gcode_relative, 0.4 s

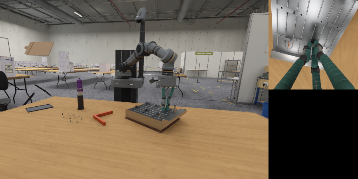R 552 402 835, 1 0 -100, -87 -49 -1, 12. Base. Camera 1297 353 1086, -97 -18 -19, -19 98 2

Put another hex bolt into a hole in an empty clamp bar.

G91 G1 X-0.2 Y-0.1 Z1.9 A0.0 B0.0 C0.0 S12.1
